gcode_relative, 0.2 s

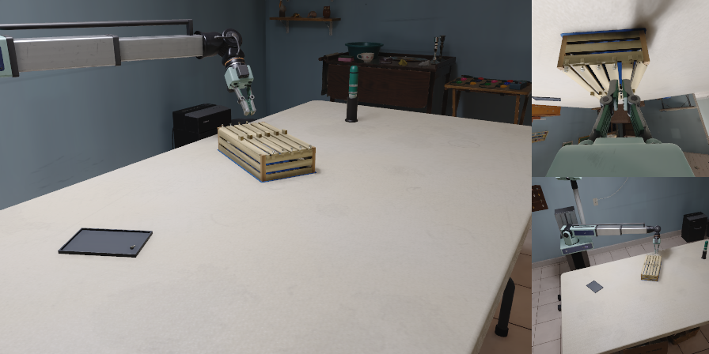R 514 809 116, 53 -26 -81, 49 87 3, 6. Base. Camera 1403 -390 449, -53 77 -35, 82 57 -1

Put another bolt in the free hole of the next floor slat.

G91 G1 X-2.3 Y13.8 Z-8.7 A-1.2 B-1.5 C0.3 S0.2
